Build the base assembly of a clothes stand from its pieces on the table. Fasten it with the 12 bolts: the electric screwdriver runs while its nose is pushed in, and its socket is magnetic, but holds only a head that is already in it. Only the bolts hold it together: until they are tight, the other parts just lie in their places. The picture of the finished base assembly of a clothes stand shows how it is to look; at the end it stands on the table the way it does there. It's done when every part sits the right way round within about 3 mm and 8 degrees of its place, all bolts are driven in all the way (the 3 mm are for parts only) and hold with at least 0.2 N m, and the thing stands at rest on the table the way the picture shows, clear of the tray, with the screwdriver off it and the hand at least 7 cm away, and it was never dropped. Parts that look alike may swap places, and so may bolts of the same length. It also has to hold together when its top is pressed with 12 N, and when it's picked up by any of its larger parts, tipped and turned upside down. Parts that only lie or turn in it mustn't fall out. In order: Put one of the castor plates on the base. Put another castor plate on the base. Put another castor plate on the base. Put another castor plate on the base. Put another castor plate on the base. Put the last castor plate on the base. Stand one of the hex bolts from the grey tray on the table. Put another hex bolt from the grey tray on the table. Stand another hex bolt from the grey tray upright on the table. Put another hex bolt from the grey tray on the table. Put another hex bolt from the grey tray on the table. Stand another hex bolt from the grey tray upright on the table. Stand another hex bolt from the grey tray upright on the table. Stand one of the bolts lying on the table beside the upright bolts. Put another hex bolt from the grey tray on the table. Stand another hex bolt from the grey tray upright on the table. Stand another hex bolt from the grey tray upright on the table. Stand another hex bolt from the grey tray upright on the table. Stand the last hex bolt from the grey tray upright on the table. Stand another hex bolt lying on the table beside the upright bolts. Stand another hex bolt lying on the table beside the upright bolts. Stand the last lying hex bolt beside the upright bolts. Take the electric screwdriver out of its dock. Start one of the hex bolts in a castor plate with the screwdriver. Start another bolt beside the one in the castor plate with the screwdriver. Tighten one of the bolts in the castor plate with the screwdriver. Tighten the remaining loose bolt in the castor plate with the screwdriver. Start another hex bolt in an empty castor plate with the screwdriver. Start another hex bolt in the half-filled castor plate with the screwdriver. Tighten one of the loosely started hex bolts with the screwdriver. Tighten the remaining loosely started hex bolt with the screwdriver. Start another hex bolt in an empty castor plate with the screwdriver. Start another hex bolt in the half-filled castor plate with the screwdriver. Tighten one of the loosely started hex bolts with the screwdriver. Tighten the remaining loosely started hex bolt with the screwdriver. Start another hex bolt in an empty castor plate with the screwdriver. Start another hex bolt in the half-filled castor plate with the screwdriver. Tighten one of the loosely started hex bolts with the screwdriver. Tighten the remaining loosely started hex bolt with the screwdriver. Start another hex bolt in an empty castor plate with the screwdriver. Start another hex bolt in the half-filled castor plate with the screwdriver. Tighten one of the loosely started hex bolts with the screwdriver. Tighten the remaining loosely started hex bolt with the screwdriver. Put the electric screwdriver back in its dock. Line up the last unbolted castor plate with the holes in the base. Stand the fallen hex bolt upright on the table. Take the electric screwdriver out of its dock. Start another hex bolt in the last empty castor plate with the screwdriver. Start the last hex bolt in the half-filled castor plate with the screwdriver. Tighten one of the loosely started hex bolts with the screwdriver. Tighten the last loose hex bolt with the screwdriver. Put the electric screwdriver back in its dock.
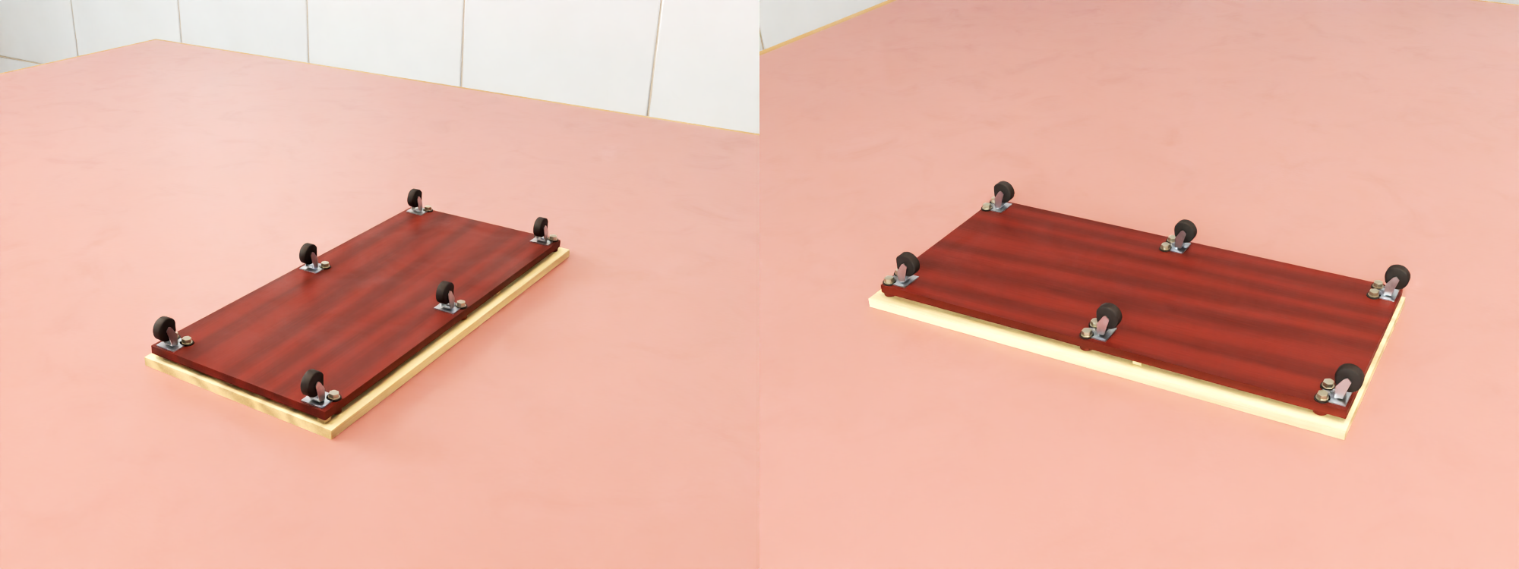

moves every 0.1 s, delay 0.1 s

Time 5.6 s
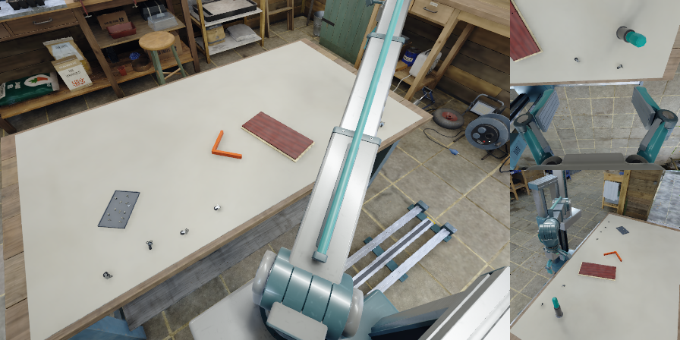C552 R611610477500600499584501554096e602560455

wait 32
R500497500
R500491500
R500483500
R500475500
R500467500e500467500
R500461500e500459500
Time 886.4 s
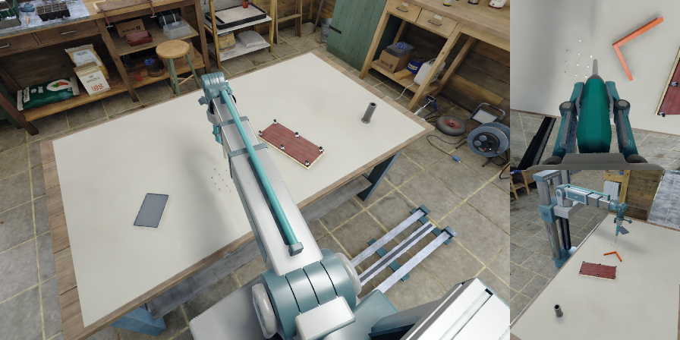C552 R468675425501600498567501574028e477617403

R492538495
R496526497
hold
R499505499
hold
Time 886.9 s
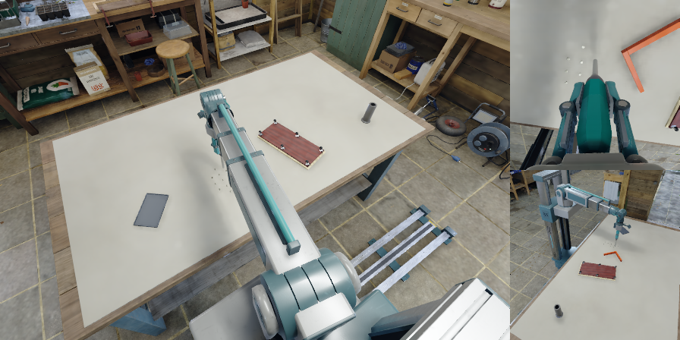C552 R465688424501600498567501574028e474629401

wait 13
R500500500
R500503500
R500505500
R500506499
R500506499
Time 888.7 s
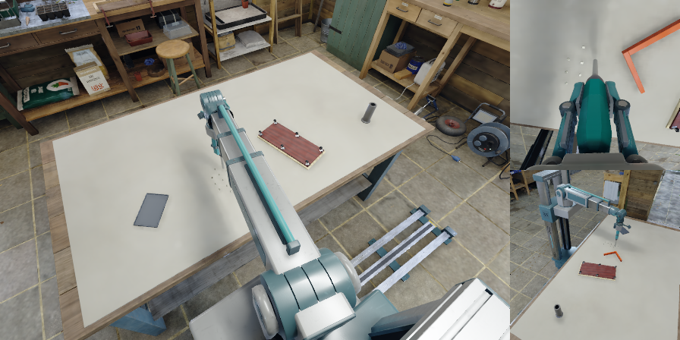C552 R465688424501600498567501574028e474630401

R500506499
R500506500
R500505500
R500504500
R499503500
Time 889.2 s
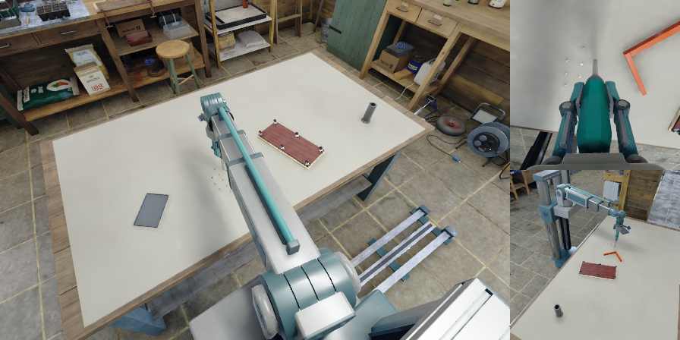C552 R465691424501600498567501574028e474633401

hold
R500501500
R501501500
hold
hold
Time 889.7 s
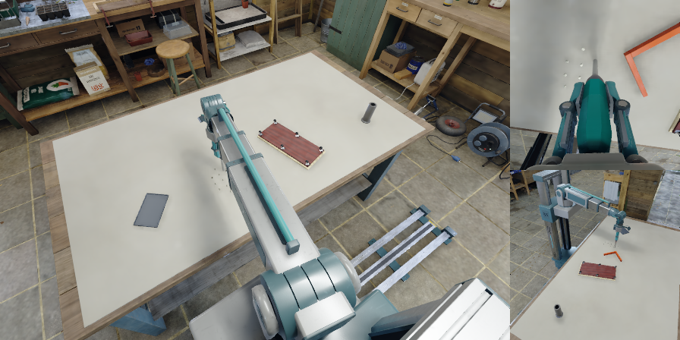C552 R465692424501600498567501574028e474634401

R500500500
R500501500
hold
R500502500
R500499500
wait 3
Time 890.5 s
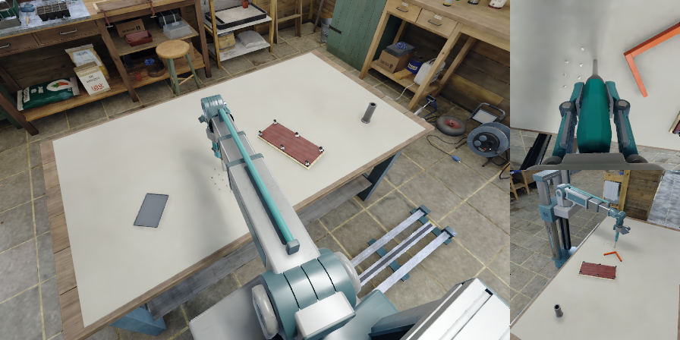C552 R465693424501600498567501574028e474634401

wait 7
R500496501
R501492501
R502488501
R503486500
R504488498
R505491496
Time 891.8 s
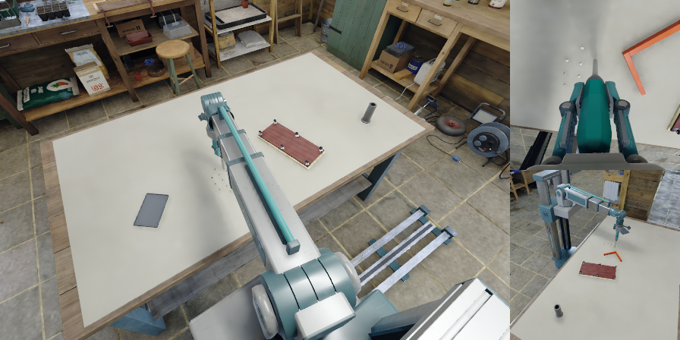C552 R466690424501600498567501574028e475632401

R504494496
hold
hold
hold
hold
hold
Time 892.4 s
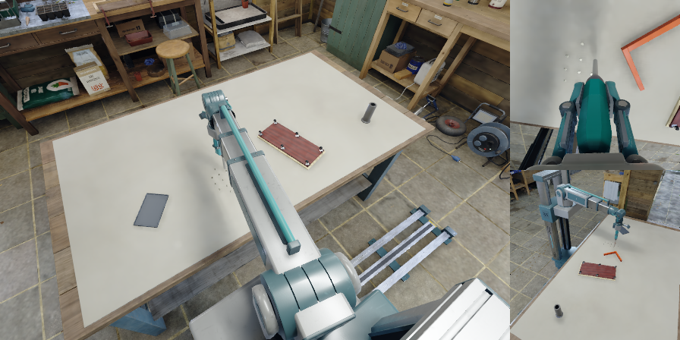C552 R467688423501600498567501574028e476630400

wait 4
R501501499
R502503497
R504506495501500500500
R504505495
hold
hold
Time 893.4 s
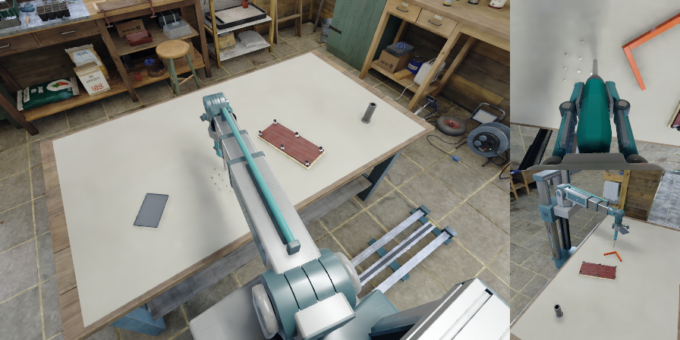C552 R468689422501600499567500574028e477631399

hold
R500500500
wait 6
R500499500499500499500
R499499501
hold
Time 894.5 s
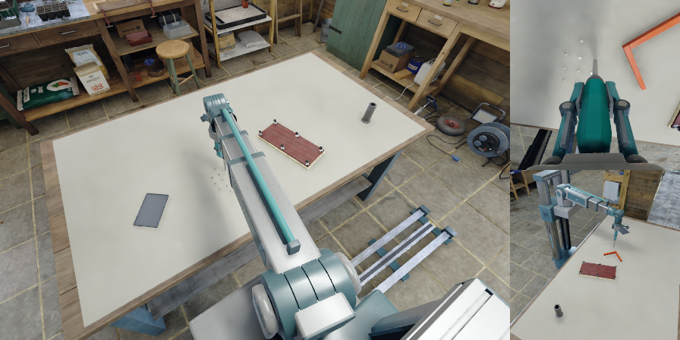C552 R468690421501600499567500574028e477631398

hold
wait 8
R501499500500500501500
R502499501499500501500
R503499501499500502500
hold
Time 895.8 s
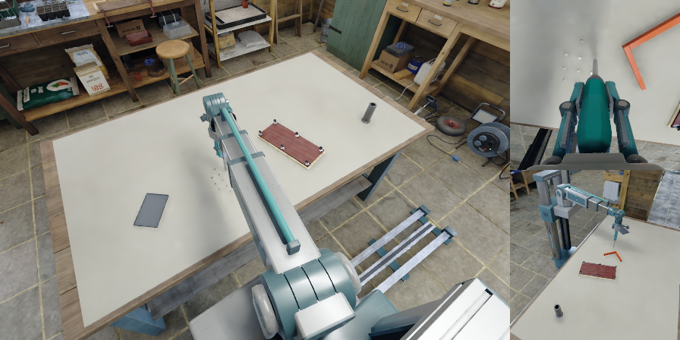C552 R468690422501600498567501574028e477631399

hold
hold
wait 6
R500500500
R500502500
hold
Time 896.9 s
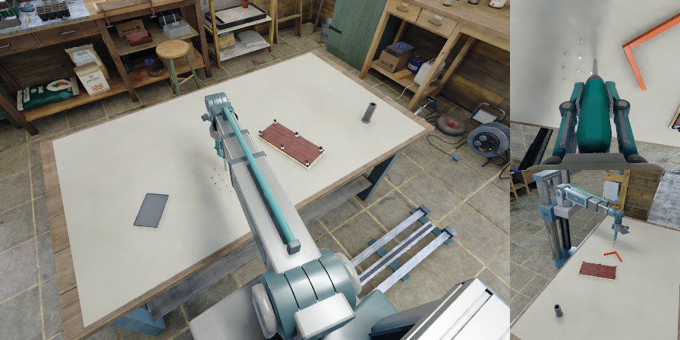C552 R468690422500600497567502574028e478631400

hold
hold
hold
hold
hold
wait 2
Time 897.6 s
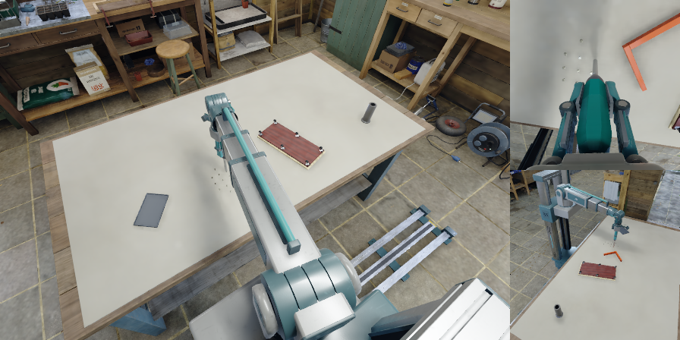C552 R468690422500600497567502574028e478632400

hold
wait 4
R500499500
R500498500
hold
hold
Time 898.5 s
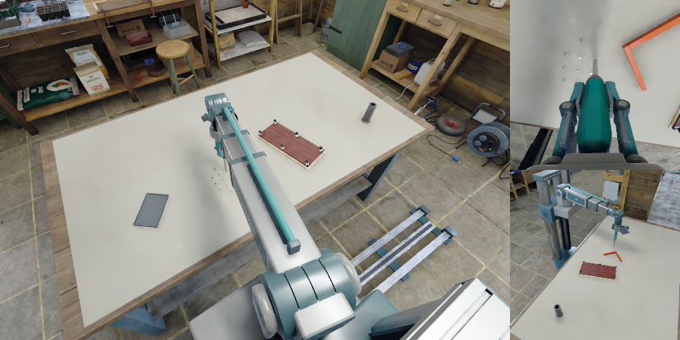C552 R468690422500600497567502574028e478632400

hold
hold
hold
hold
hold
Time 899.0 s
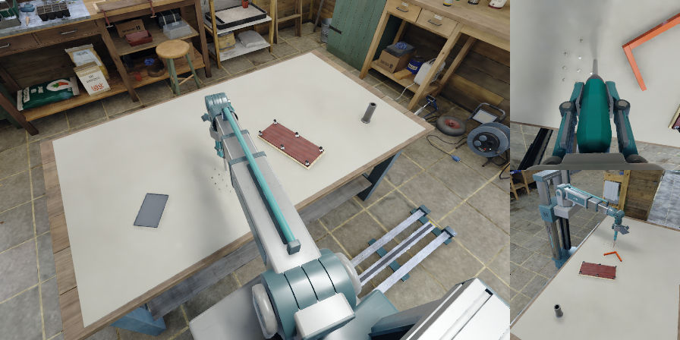C552 R468690422500600497567502574028e478631400

hold
hold
hold
hold
R500499499
R499498499501500499500
R499498498
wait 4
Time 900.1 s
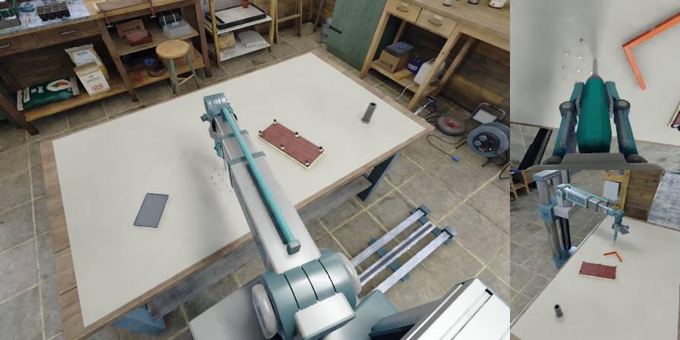C552 R468689422501600498567501574028e477631399

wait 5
R500501500
R500502500
hold
R500501500
hold
hold
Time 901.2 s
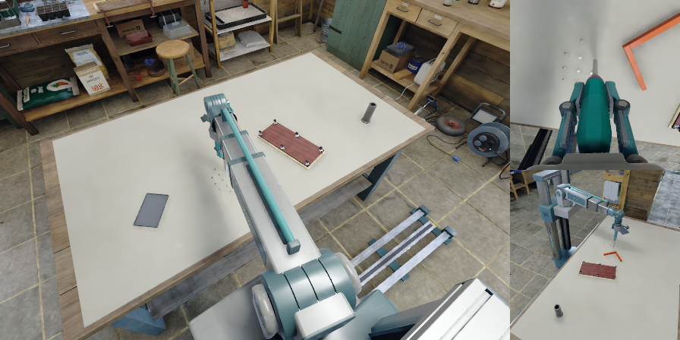C552 R468690422501600498567501574028e477632399

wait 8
R500501500
R500503500
R501504500
R501506500
hold
R500505500
hold
hold
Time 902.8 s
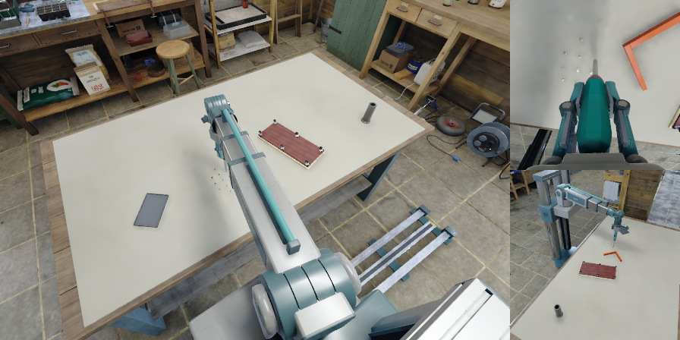C552 R469691422501600498567501574028e477633399

hold
hold
R500501500
R500499500
hold
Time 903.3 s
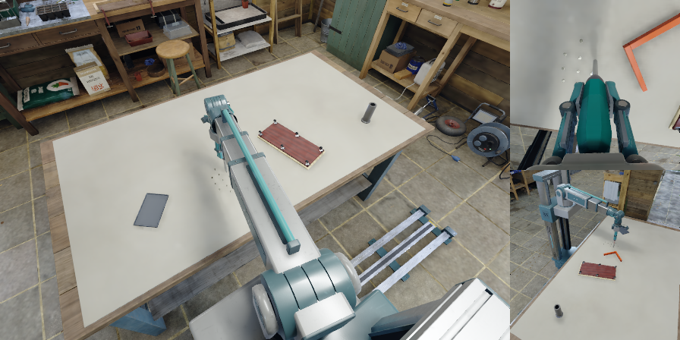C552 R468691422501600498567501574028e477633399

hold
R500500500
hold
hold
hold
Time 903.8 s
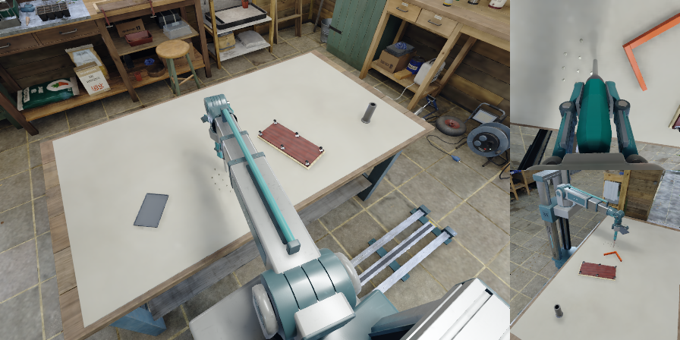C552 R468691422501600498567501574028e477632399

hold
hold
hold
hold
hold
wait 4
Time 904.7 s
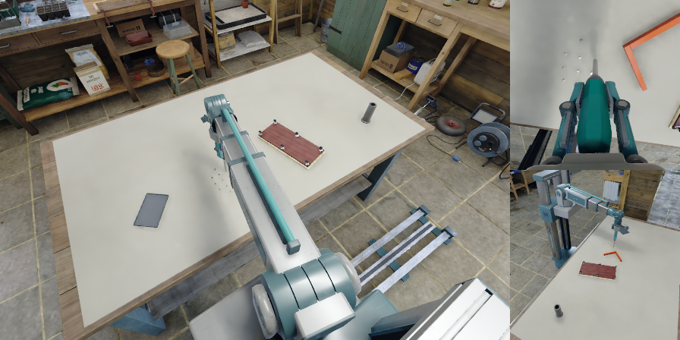C552 R468691422501600498567501574028e477632399

hold
R500499500
R500496500
R500493500
R501486501
R502479502
R505470508
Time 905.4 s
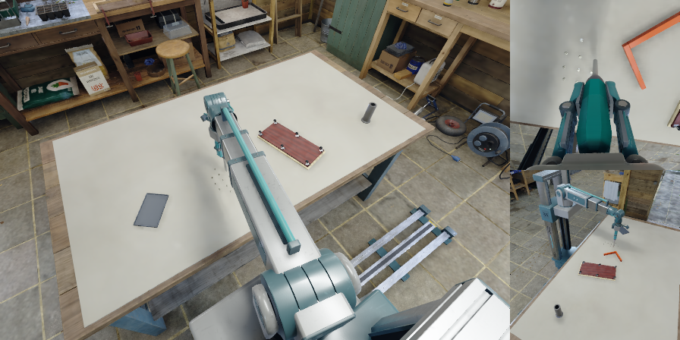C552 R468688422501600498567501574028e477631399

R510462514
R519461525501500501500
R528464534
R534473542501500501500
R538481547501500501500
